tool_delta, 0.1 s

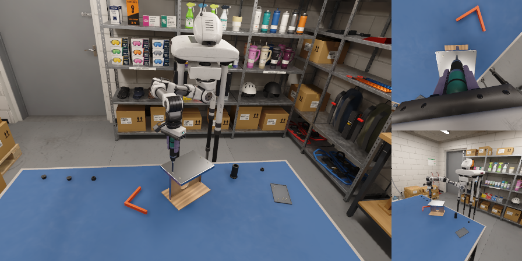R -67 603 867, 0 100 0, -80 0 60, 32. Base. Camera 1700, 3 50 87, 100 -7 0

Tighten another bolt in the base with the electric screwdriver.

R500500505500500500468 B500500500
